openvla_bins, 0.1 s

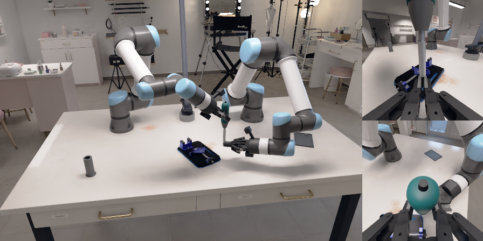R 196 -18 1271, 66 40 64, 52 36 -77, 35. L 230 115 1334, -91 -3 42, 39 -41 82, 3. Camera 785, -3 -90 -44

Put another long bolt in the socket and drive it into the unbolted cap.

128 129 129 128 128 128 75 128 128 128 128 128 128 0
